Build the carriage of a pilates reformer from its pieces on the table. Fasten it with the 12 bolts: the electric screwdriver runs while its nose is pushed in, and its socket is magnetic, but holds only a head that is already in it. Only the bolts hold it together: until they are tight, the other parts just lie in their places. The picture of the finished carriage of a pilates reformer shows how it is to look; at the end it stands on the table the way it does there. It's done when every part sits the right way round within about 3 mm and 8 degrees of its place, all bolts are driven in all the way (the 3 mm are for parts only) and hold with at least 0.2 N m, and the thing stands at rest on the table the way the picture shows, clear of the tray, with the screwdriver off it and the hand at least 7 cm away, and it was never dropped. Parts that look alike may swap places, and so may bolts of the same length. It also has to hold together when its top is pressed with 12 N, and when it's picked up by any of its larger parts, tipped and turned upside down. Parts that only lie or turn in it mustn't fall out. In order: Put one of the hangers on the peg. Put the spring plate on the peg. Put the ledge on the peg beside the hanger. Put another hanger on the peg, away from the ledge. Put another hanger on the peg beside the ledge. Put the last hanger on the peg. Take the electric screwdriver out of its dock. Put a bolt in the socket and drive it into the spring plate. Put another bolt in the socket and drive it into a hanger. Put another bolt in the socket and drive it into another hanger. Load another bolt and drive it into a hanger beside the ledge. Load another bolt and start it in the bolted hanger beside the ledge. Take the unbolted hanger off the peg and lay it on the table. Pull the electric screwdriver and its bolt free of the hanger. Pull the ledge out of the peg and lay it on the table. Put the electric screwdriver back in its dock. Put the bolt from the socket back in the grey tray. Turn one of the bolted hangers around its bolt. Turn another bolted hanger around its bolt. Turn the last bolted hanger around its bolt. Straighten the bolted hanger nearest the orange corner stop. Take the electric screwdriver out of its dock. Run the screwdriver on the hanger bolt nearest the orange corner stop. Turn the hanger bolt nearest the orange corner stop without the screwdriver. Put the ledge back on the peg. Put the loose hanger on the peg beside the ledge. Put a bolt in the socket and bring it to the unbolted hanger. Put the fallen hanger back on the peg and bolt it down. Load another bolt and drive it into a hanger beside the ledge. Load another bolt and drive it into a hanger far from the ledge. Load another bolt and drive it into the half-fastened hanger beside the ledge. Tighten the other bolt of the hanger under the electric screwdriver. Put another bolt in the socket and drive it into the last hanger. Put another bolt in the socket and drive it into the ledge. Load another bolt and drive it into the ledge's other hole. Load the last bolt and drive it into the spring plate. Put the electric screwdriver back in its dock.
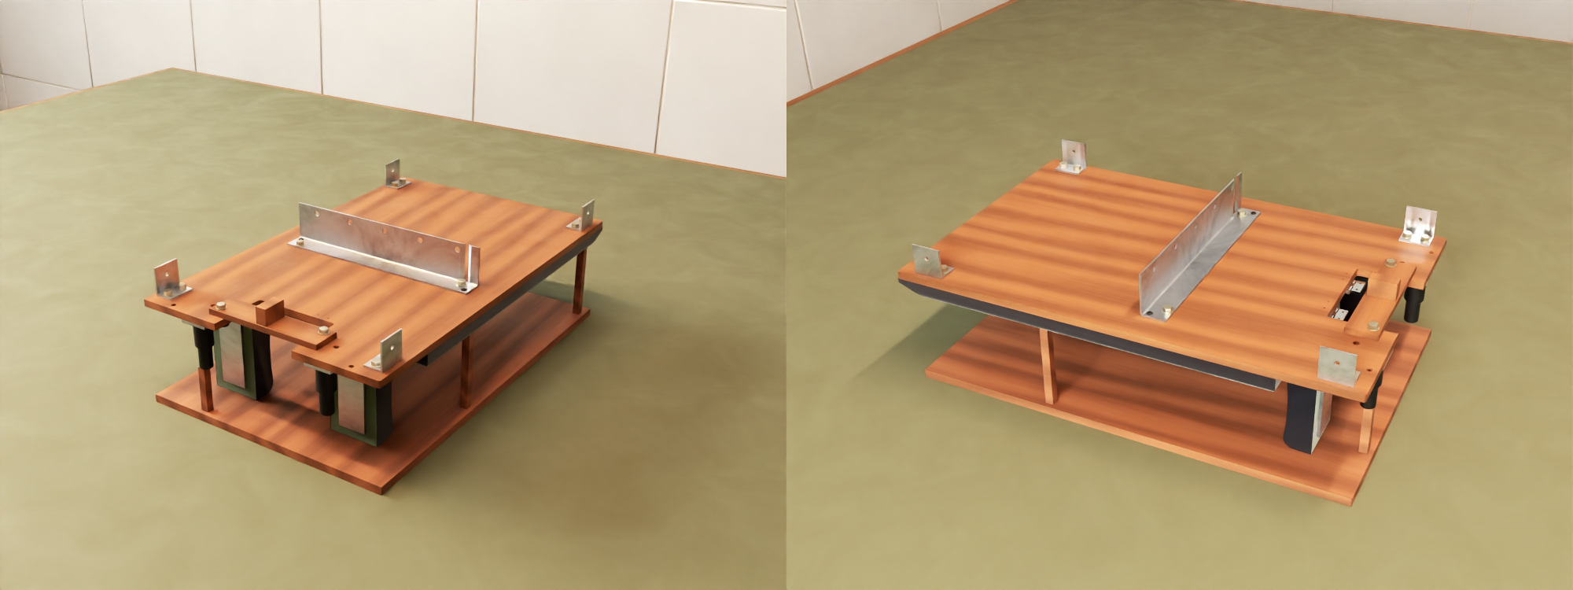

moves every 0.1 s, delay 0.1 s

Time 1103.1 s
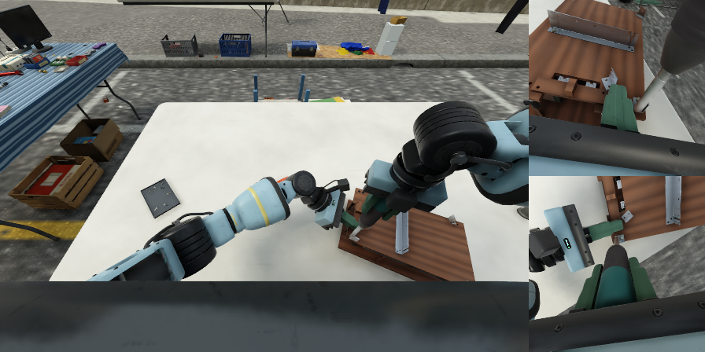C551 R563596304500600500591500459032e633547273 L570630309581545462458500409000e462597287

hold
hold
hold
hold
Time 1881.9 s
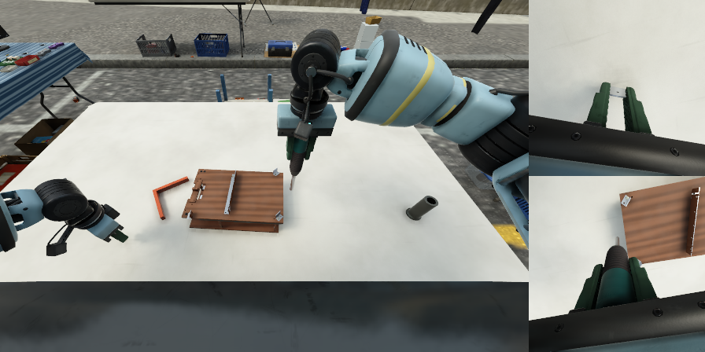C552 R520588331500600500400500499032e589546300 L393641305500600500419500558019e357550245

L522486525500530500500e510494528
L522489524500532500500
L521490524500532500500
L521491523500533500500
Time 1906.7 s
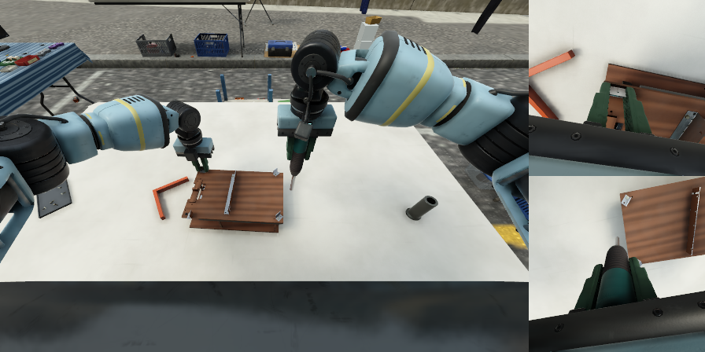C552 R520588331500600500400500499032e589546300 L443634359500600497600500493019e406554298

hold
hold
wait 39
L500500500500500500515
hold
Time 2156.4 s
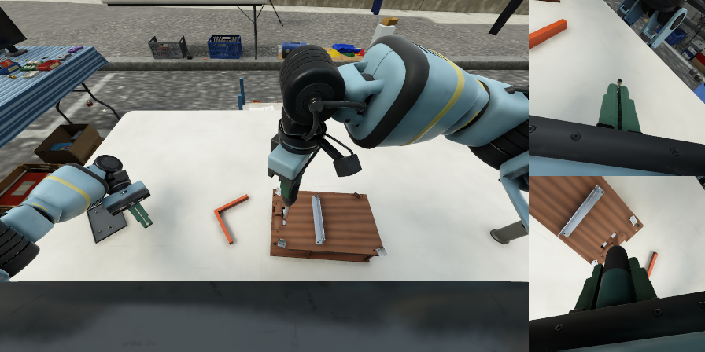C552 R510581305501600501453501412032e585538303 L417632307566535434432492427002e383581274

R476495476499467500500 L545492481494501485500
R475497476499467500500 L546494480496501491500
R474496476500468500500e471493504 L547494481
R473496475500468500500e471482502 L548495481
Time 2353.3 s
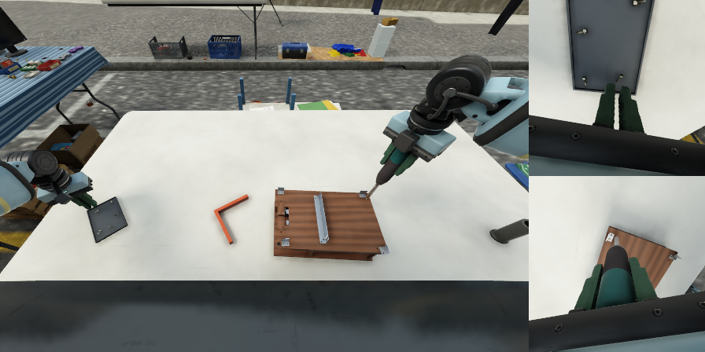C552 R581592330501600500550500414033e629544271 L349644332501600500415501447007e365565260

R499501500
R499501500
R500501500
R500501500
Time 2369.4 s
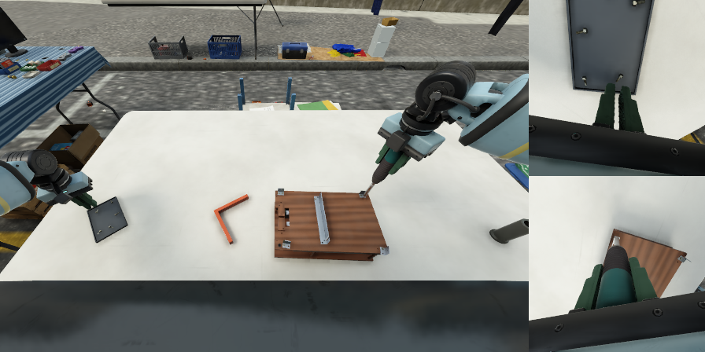C552 R581595334502600499548499412033e626554274 L349644332501600500415501447007e365565260

hold
hold
hold
hold
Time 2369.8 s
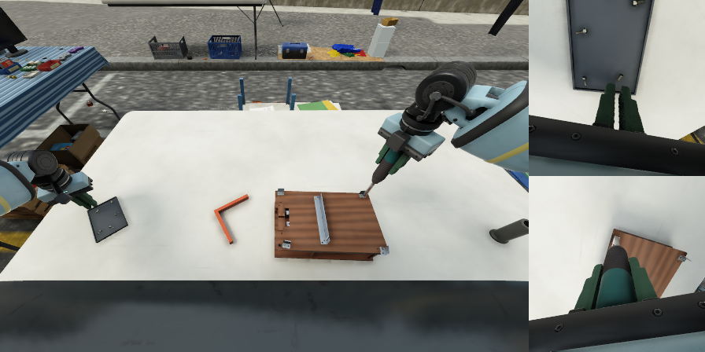C552 R581595334501600500547499412033e626555274 L349644332501600500415501447007e365565260

hold
hold
hold
hold
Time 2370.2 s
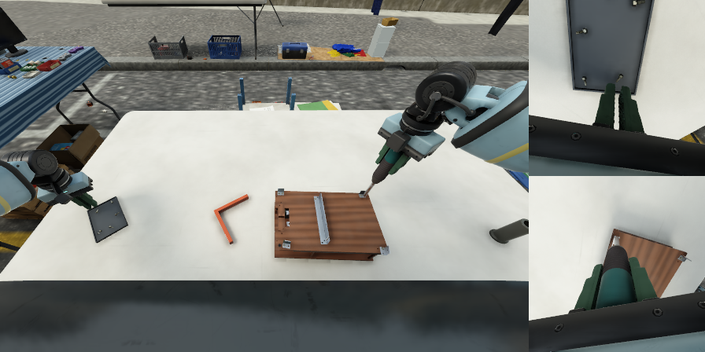C552 R581595334501600500547499412033e626555274 L349644332501600500415501447007e365565260

hold
hold
R500499500
R500498500
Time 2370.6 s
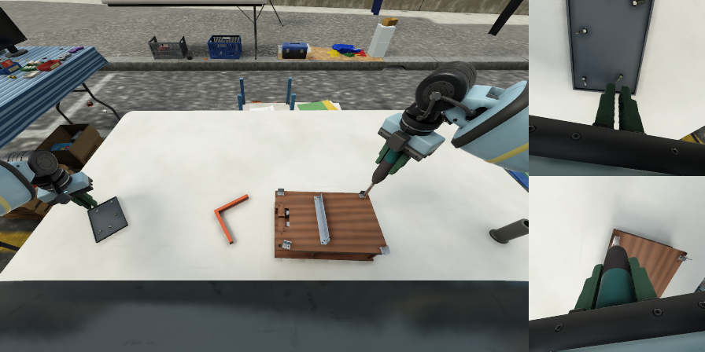C552 R581595334501600500547499412033e626555274 L349644332501600500415501447007e365565260

hold
hold
hold
hold
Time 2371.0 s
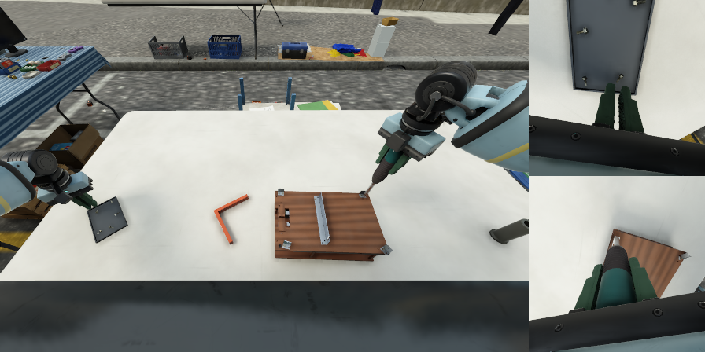C552 R581595334501600500547499412033e626555274 L349644332501600500415501447007e365565260

R500499500
hold
R500500500
hold
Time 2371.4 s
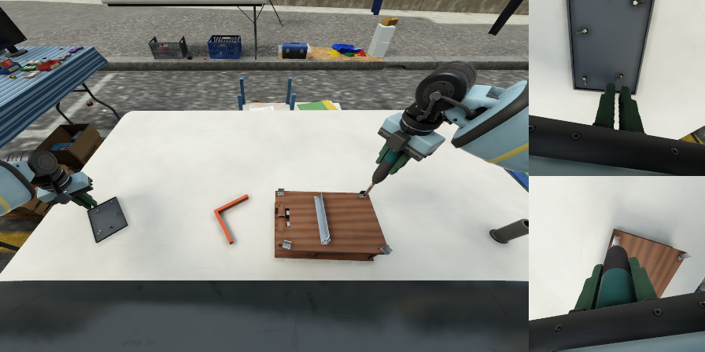C552 R581595334501600500547499412033e626555274 L349644332501600500415501447007e365565260

hold
hold
hold
hold
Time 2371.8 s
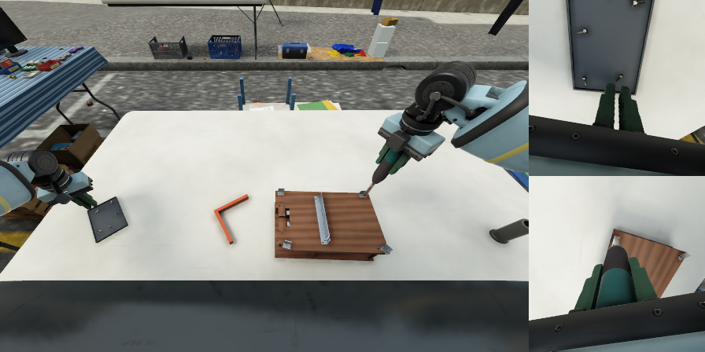C552 R581595334501600500547499412033e626555274 L349644332501600500415501447007e365565260

Re499508499
hold
hold
R500500500
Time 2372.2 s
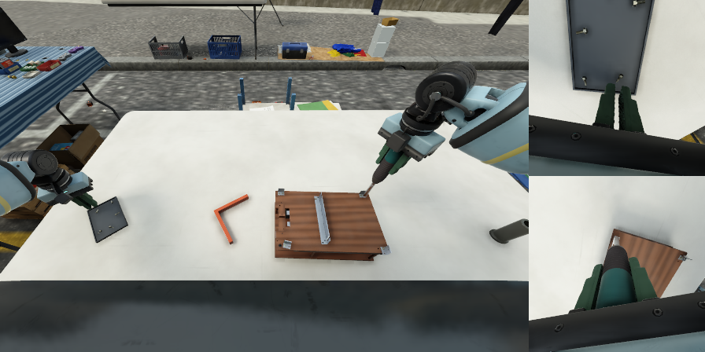C552 R581595334501600500547499412033e626557274 L349644332501600500415501447007e365565260

R500500500500501500500
hold
hold
R500501500
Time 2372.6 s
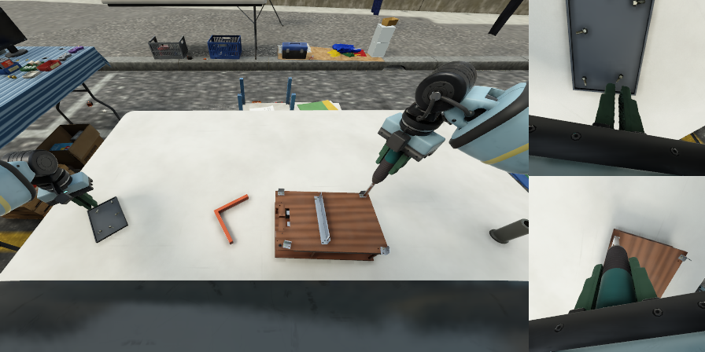C552 R581595334501600500547499412033e626557274 L349644332501600500415501447007e365565260

R500505500
R500509500
R500504500500501501500
R500497500
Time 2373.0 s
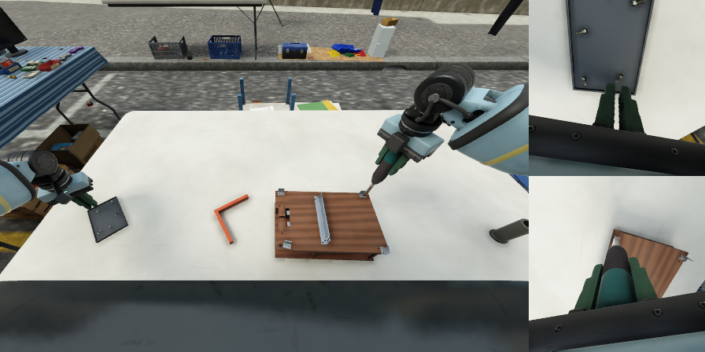C552 R581597334501600500547499411033e626557274 L349644332501600500415501447007e365565261

R500497500
hold
hold
hold
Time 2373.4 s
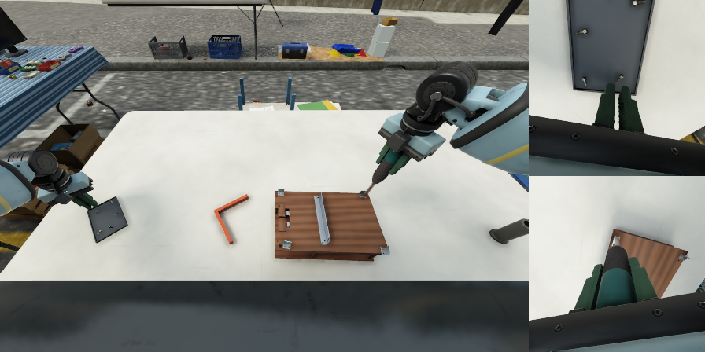C552 R581596334501600500546499411033e626557274 L349644332501600500415501447007e365565260

hold
hold
hold
hold
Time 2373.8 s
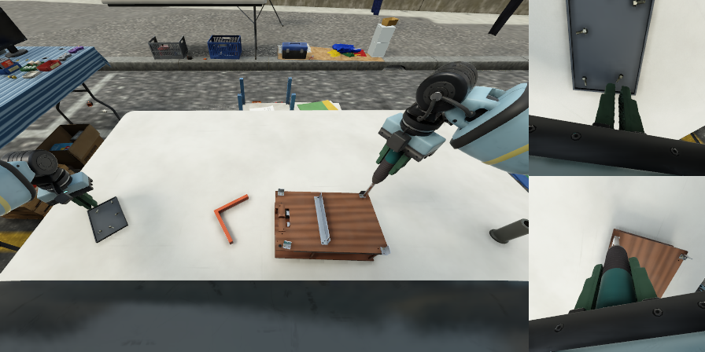C552 R581595334501600500546499411033e626557274 L349644332501600500415501447007e365565260

hold
hold
R500503500
R500507500500501500500
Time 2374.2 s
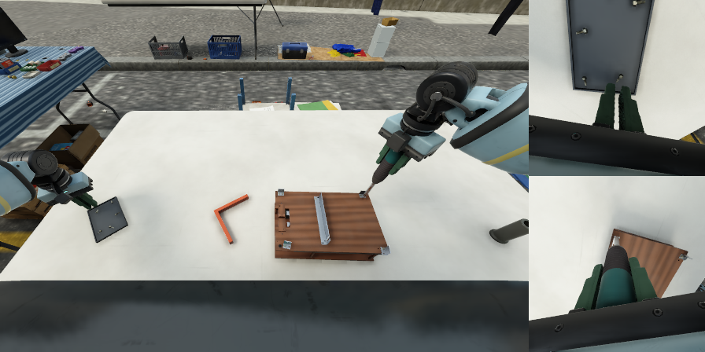C552 R581596334501600500546499411033e626557274 L349644332501600500415501447007e365565260

R500505500
R500498500
R500496501
hold
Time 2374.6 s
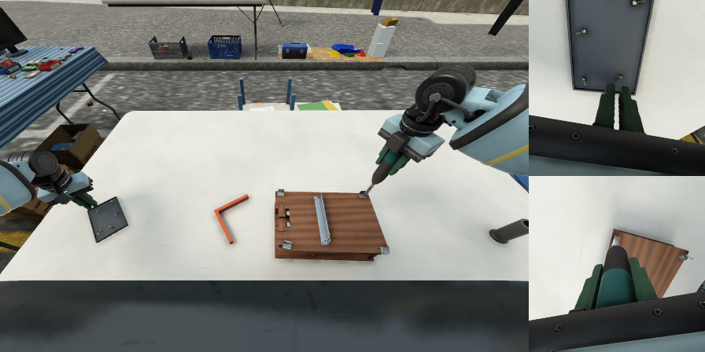C552 R581596334501600500545499411033e626557274 L349644332501600500415501447007e365565261

hold
hold
hold
hold
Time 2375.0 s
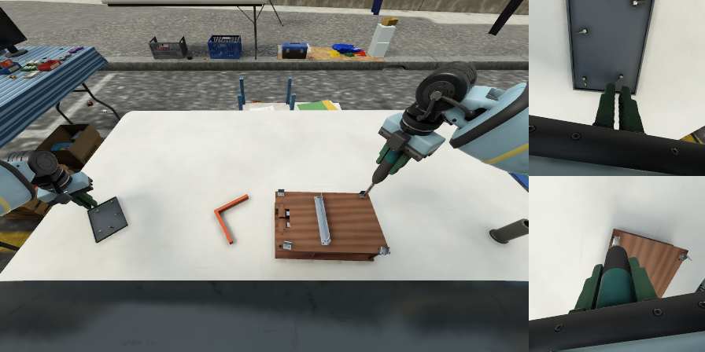C552 R581595334501600499545499411033e626557274 L349644332501600500415501447007e365565260

hold
hold
hold
R500499499
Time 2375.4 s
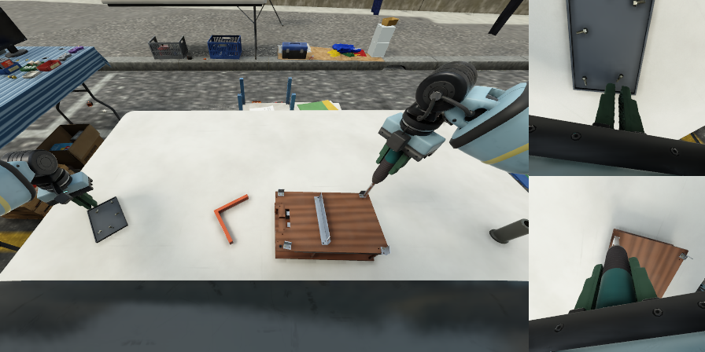C552 R581596334501600500545499411033e626557274 L349644332501600500415501447007e365565260

R500502499
R500507499500501500500
R500506500
R500499500
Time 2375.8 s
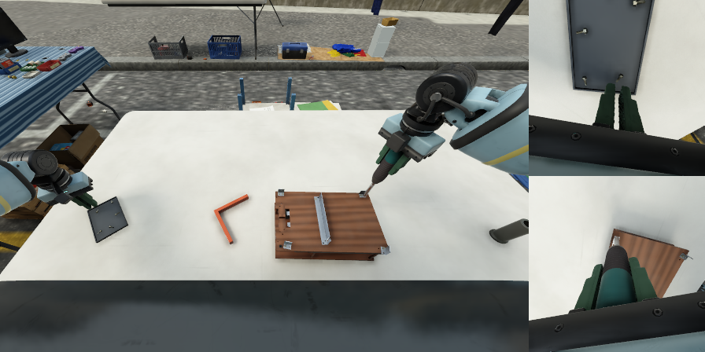C552 R581596334501600500544500410033e626557274 L349644332501600500415501447007e365565260

R500496500
hold
hold
hold
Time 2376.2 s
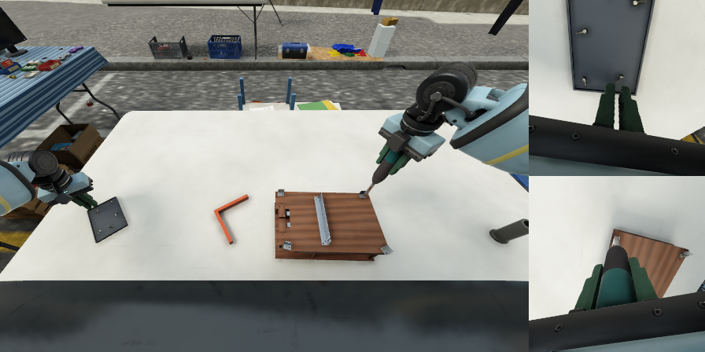C552 R581596334501600500544499410033e626557274 L349644332501600500415501447007e365565260

hold
hold
hold
hold
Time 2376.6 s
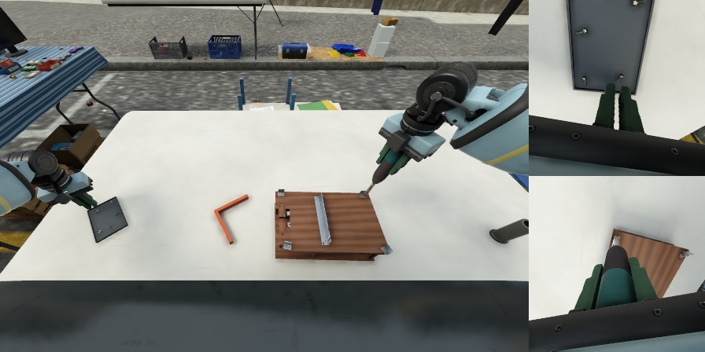C552 R581596334501600500544499410033e626557274 L349644332501600500415501447007e365565260

R500499500
R500499500500501500500
R501502500
R500507499
